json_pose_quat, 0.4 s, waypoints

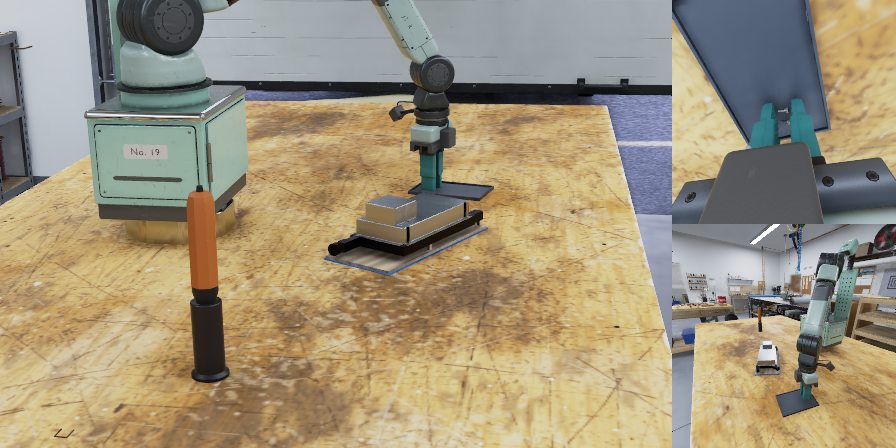R 423 303 16, 0 1 -100, -34 -94 -1, 17. Camera 637 -1728 570, -19 94 -30, 98 19 -2
{"arm": {"position": [0.423, 0.303, 0.016], "rotation": [0.007, -0.985, 0.174, 0.001], "gripper": 0.017}}

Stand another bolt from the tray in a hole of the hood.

{"arm": {"position": [0.422, 0.302, 0.030], "rotation": [0.043, -0.993, 0.109, -0.008]}}
